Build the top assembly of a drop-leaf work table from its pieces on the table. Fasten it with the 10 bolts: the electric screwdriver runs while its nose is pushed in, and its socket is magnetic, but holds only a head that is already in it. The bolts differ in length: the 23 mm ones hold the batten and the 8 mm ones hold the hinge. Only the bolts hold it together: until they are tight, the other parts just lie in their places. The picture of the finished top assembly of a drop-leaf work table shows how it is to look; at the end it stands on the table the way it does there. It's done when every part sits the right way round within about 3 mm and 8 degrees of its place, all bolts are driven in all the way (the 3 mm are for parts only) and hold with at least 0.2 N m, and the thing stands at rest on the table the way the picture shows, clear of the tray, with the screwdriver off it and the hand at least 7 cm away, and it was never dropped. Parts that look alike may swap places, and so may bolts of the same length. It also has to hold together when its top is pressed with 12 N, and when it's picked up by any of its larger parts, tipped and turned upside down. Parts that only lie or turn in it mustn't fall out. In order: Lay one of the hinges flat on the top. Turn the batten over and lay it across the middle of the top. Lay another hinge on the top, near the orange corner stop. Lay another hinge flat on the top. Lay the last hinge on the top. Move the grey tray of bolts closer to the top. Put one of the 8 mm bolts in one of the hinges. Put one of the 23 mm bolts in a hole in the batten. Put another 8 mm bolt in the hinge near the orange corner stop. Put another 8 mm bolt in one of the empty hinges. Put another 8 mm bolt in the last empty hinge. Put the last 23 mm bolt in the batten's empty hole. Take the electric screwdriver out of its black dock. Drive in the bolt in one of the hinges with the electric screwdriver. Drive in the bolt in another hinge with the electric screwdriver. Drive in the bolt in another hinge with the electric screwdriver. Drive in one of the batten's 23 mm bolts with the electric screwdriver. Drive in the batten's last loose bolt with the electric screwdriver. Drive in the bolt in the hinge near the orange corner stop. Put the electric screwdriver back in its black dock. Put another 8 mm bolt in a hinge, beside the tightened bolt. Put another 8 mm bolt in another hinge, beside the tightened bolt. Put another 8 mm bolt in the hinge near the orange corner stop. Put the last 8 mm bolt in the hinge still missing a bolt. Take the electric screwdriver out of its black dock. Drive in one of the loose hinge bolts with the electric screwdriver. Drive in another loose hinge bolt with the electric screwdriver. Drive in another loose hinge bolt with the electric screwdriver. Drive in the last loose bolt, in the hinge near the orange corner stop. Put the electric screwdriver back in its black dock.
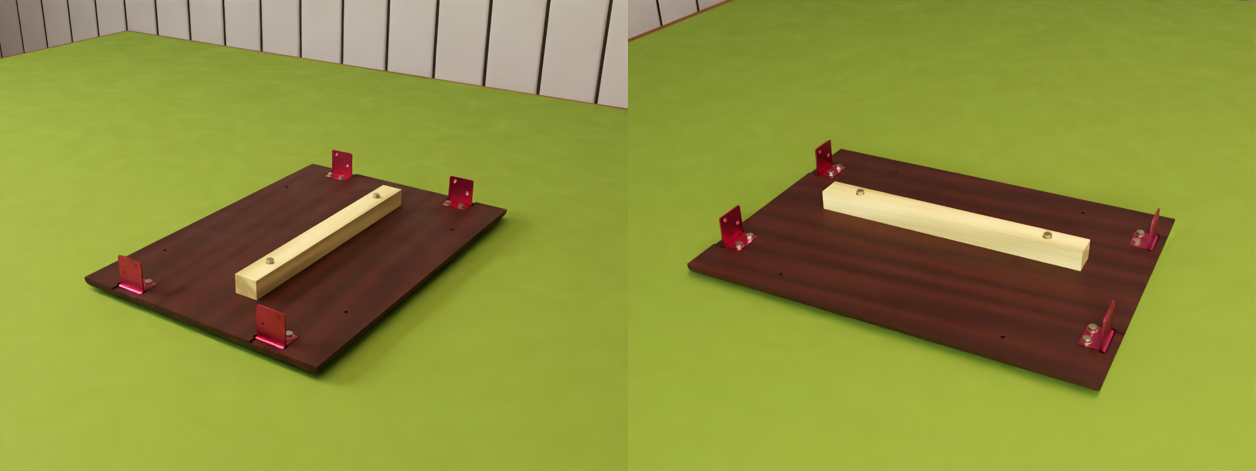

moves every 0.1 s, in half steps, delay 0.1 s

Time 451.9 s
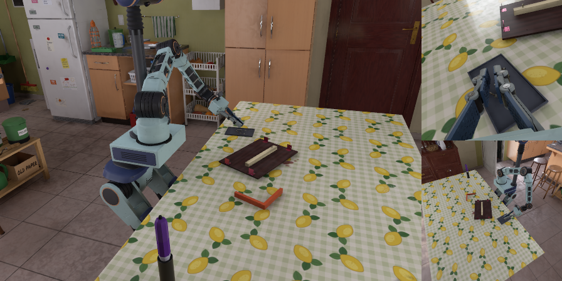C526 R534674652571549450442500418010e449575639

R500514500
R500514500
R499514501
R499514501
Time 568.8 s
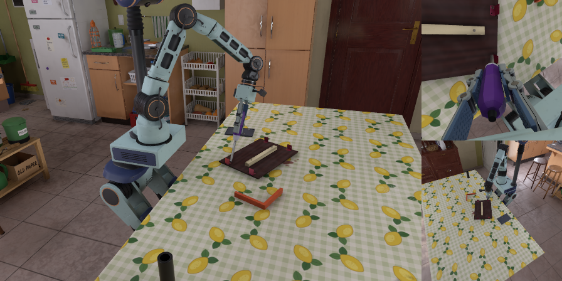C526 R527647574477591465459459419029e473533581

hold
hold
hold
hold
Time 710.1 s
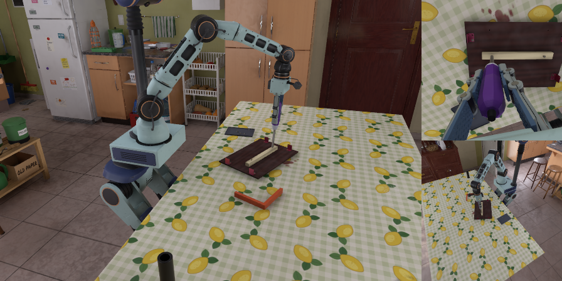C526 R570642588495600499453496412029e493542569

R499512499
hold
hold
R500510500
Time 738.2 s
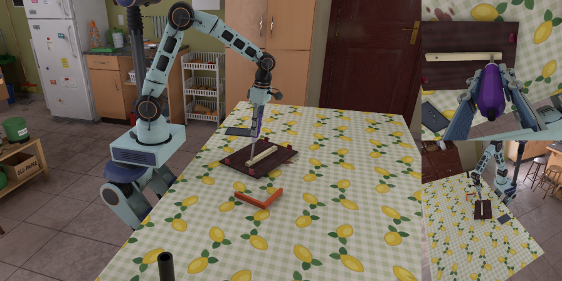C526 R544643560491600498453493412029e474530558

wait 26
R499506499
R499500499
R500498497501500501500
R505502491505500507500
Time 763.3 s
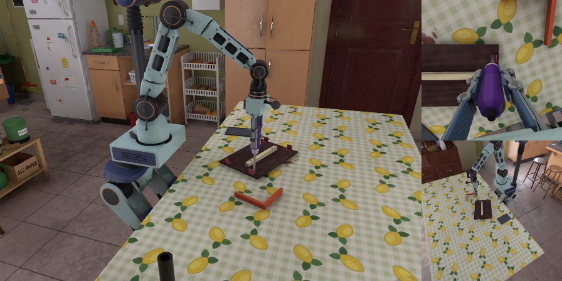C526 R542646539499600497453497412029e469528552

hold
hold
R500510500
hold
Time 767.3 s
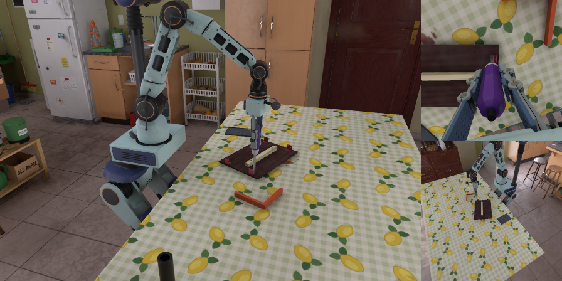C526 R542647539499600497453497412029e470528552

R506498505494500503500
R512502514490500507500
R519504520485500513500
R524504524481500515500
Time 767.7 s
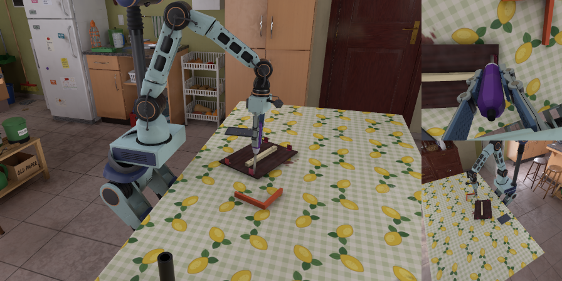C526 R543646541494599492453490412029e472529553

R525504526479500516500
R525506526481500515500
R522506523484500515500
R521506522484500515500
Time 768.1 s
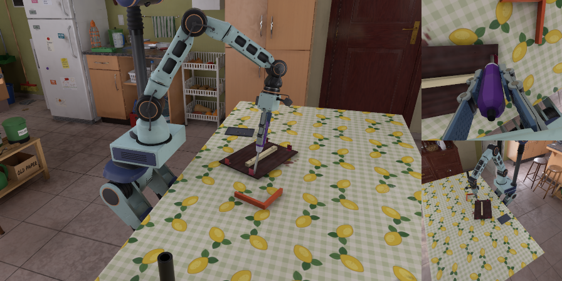C526 R549647547480595476456470416029e485536559

R516500518488500510500
R509494511493500505500
R503492506
hold
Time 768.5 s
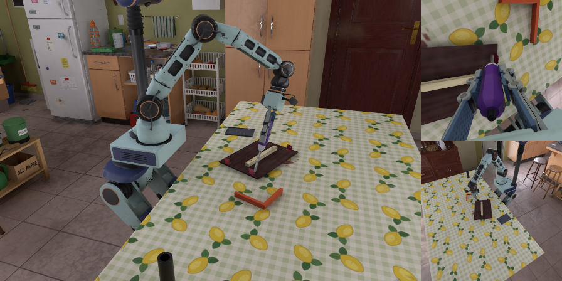C526 R552647550474591469458460418029e493542563

hold
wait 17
R500494500
R500484500
R495468493
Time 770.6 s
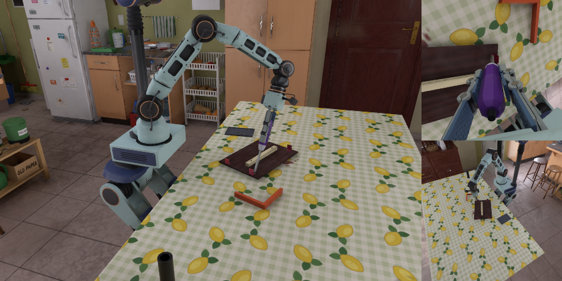C526 R552647550474591469458460418029e493542563

R489452479
R478444458501500499500
R465448435504500498500
R455454418506500497500
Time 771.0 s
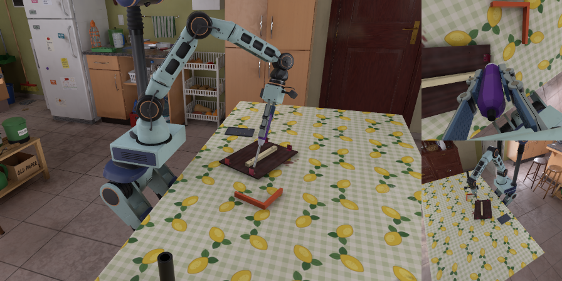C526 R549638545474592470458461418029e487537561

R452462413506500497500
R452468413503502497500
R452470410503502497500
R451472409504500496500
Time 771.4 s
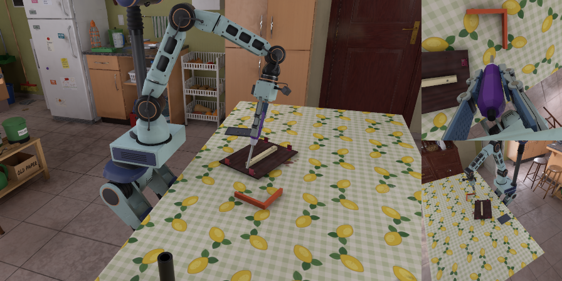C526 R539630527477594473457466417029e474530555

R449474410506500497500
R448476409504500496500
R449478410504500496500
R449478410505500494500
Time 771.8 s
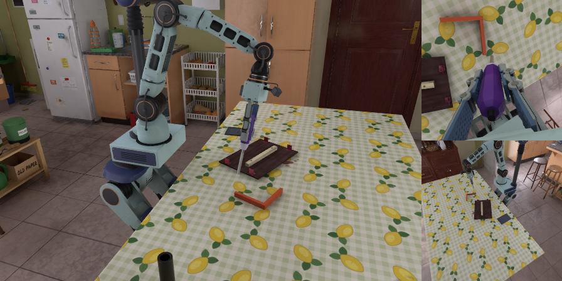C526 R528625507481595477455471415029e464526551

R451478409507500495500
R449480410506500497500
R449484407504500496500
R451486409505500494500
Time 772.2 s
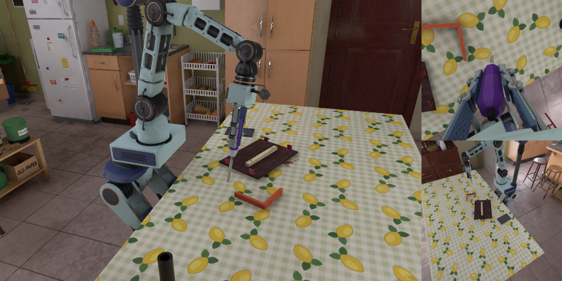C526 R517620487484597482454477414029e458525547

R451486409505500494500
R448486406504500496500
R449486407504500496500
R451486409505500494500
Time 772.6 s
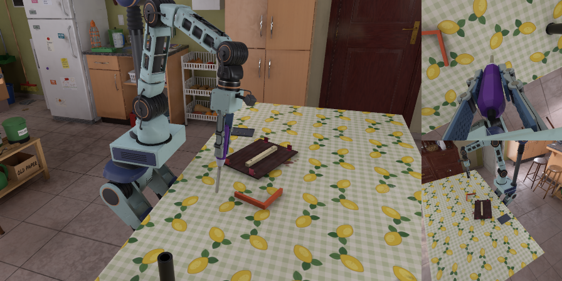C526 R505618467489599487453483413029e458526541

R449488407505500494500
R448488409504500496500
R448490406504500496500
R451490409504500496500
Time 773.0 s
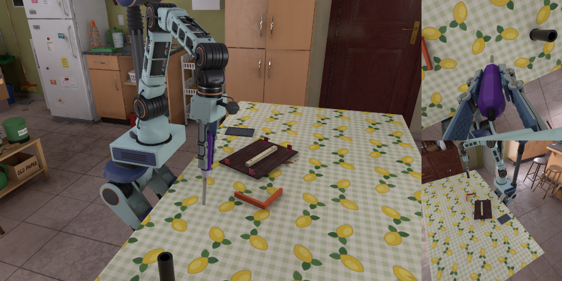C526 R495616449493599491453489412029e461530531

R451490409504502496500
R451492409503502494500
R451494409501500496500
R449496407503500497500
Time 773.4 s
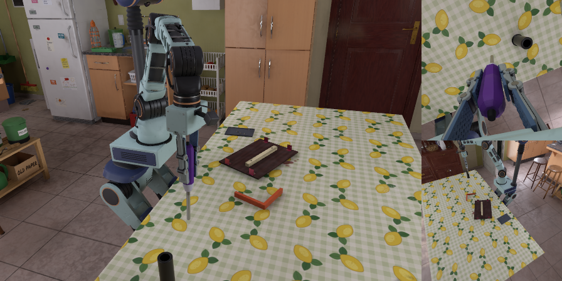C526 R483613427497600496452495412029e462537514

R454498409503500497500
R458504418503500497500
R466510434
R477516454499500499500
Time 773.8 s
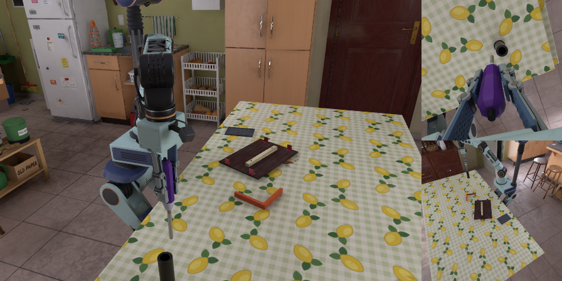C526 R472613407500600499452499412029e459552495

R491516481
R498512496
hold
hold
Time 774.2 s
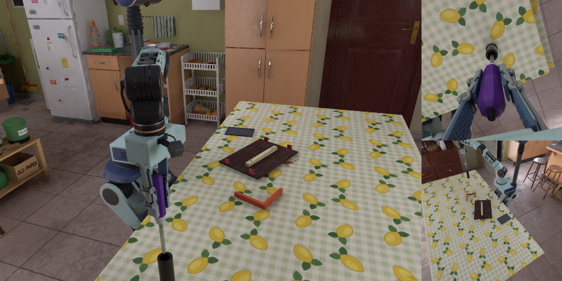C526 R469617401500600499452499412029e457558489

R500498500
hold
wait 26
R500504503
R500514503
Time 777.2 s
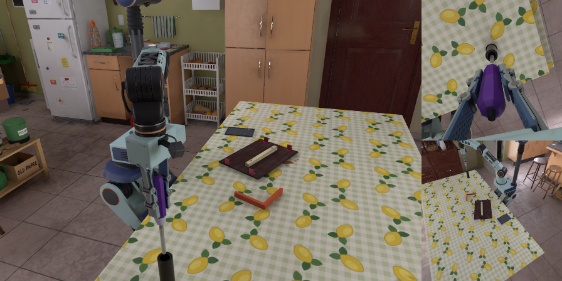C526 R469618401500600499452499412029e458558489

R500528503
R501544501
R500558500
R500566500
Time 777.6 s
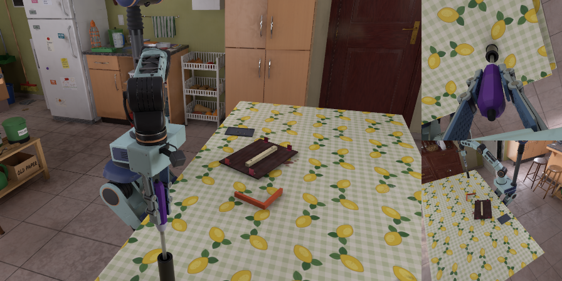C526 R469624402500600499452499412029e458557490

R499568501
R500564500
R500554500
R501540501
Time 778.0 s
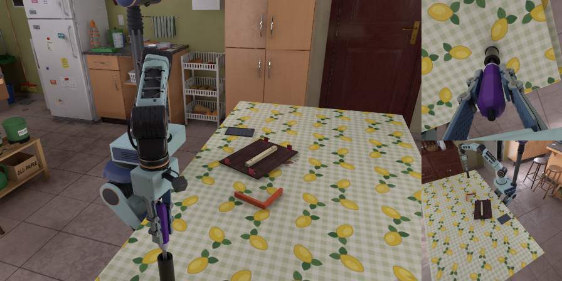C526 R469639402500600499452499412029e459558489

R501526501
R500518500
R500510500
R499506501
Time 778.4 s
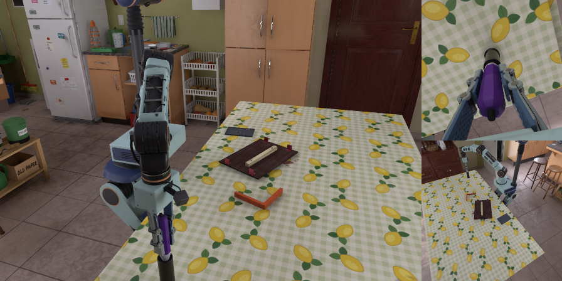C526 R469646402500600499452499412029e460559489

hold
R500502503
hold
hold
hold
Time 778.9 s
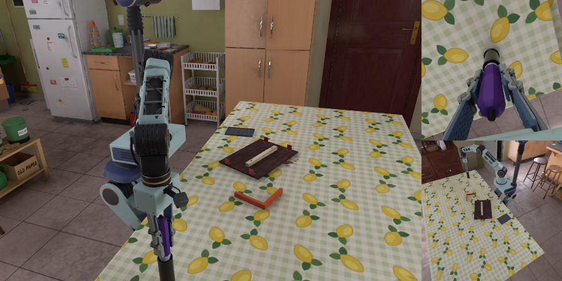C526 R469647402500600498452498412029e460559489

hold
Re488502495
hold
hold
hold
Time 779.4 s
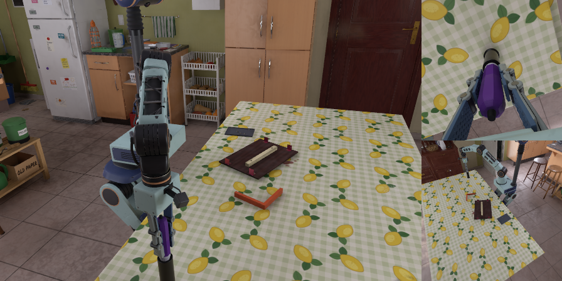C526 R469647402500600498452498412029e459559488

hold
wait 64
R500502503501500499535
hold
hold
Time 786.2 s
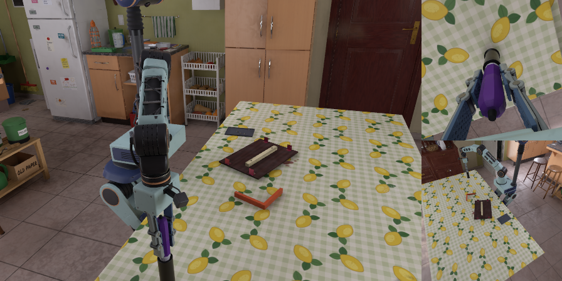C526 R469648402500600498452499412032e459559488

hold
hold
hold
R500498500
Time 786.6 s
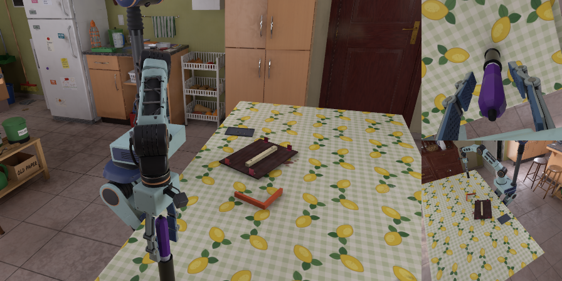C526 R469648402501600499452499412064e458559488

R500490500
R500476500
R500454500
R500434500
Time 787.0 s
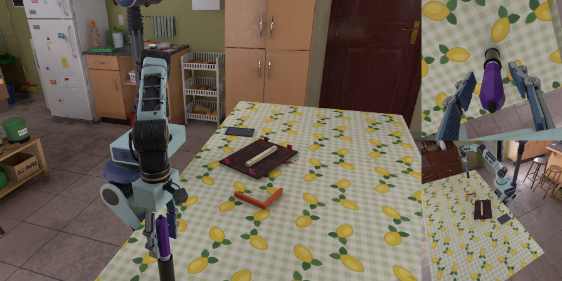C526 R469644402501600499452499412064e458559489

R500420500
R500422500
R500444500
R500468500
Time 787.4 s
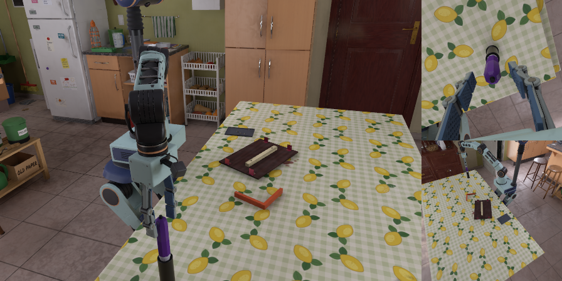C526 R469629402501600498452499412064e457556490

R500488500e487502493
Re474500493
Re468498490
Re467500492
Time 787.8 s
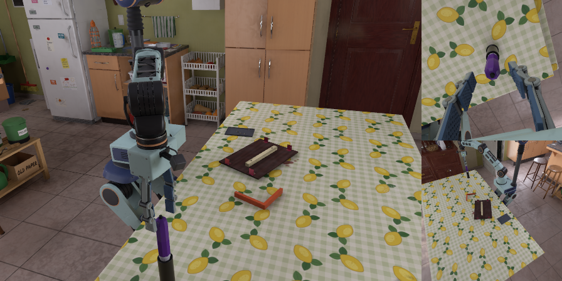C526 R469625402501600499452499412064e454556490

Re468502490
Re468502490
Re468504490
Re470508489
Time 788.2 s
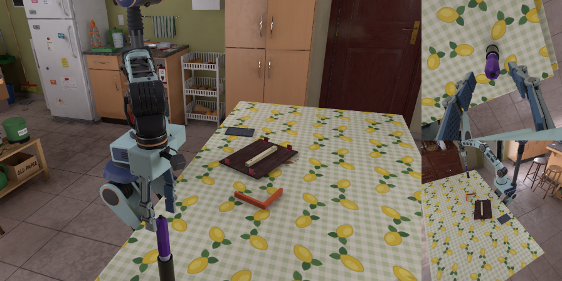C526 R469625402501600499452499412064e447556488

Re468510487
Re468512487
R500500500e470514486
Re472516486
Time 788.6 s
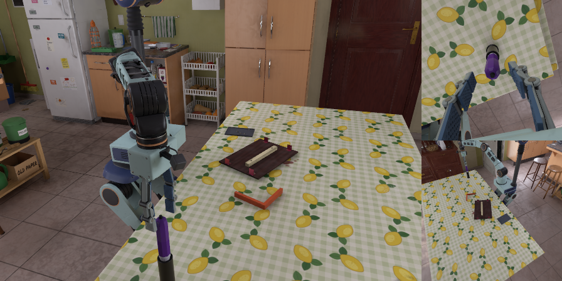C526 R469625402501600499452499412064e440558486

Re472516486
Re474520484
Re474522484
Re477526484
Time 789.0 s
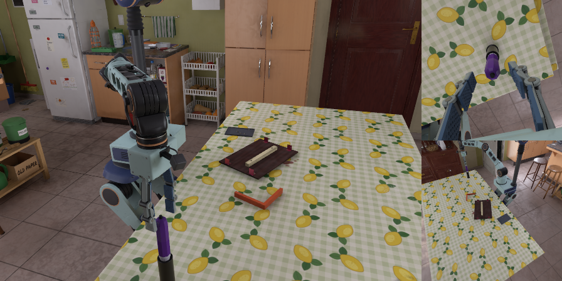C526 R470625402501600499452499412064e434562483

Re478528483
Re481528482
Re482530484
Re484534482
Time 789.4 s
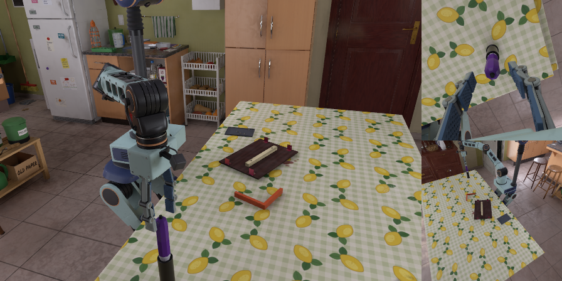C526 R469625402501600499452499412064e429568480

Re486534482
Re489536482
Re494536483
Re496538483
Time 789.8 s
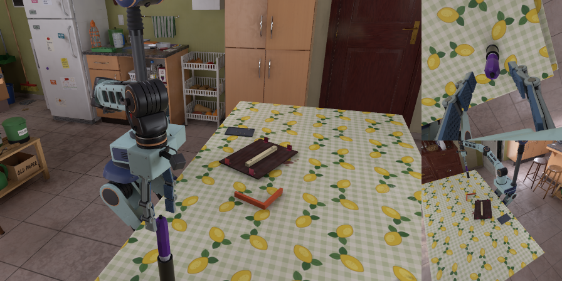C526 R469625402501600499452499412064e425575477

Re499538483
R500498500501500501460e504536484
R501476501501500501460
R502448504500500500460
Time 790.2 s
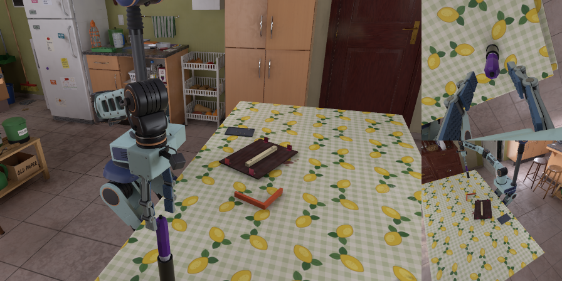C526 R469624402501600499452499412060e425583473

R507448534500500503465
R516468571499500507500
R521490593498502509500e440492515
R524498601499502507500
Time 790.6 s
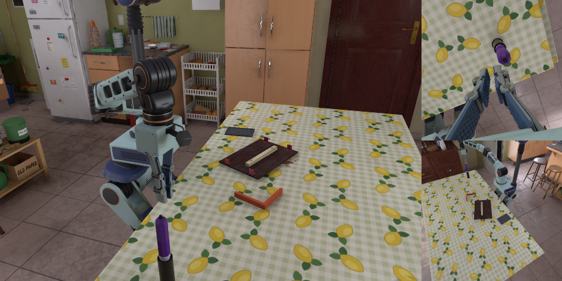C526 R472615412497600498452497412010e423578475

R527504604500502508500e464494513
R527504604502504510500
R529506608502504510500e488490508
R527506606502502510500
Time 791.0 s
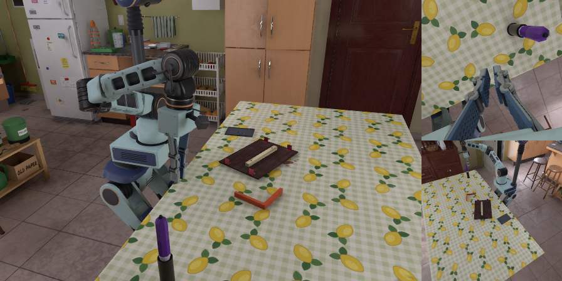C526 R478616434490599496450492414010e414576479

R527508606502502510500e503486506
R529506608500502511500
R527508606500502511500e517480505
R527508606499502510500
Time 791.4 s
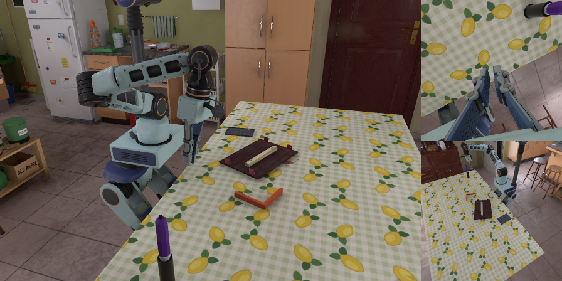C526 R483617454483598495450487414010e414572481

R527510609500502508500e527478506
R527508609499502507500
R527510609497502506500e539474508
R526510611497502506500
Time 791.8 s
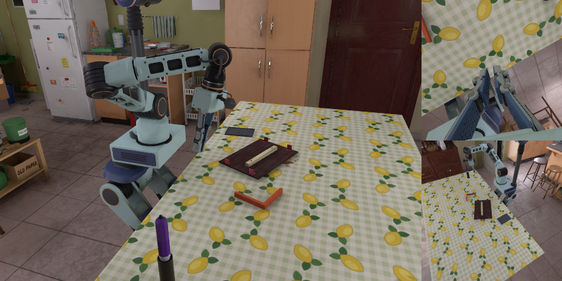C526 R490619480475597492450480416010e419567482

R527512609497502503500e546470512
R526512608497502500500
R525512609496502499500e550468519
R526512608494502497500
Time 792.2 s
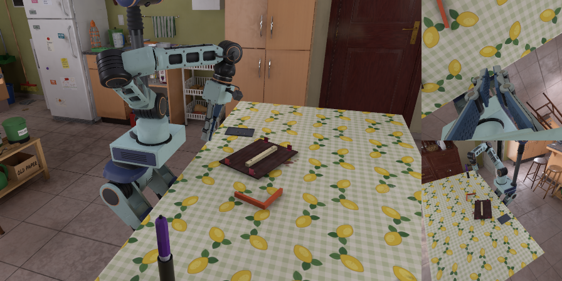C526 R496621503473595487450475417010e429559486

R527512609494500495500
R526512608494500492500e552464534
R523512608494502489500
R523514608492502488500e553460549
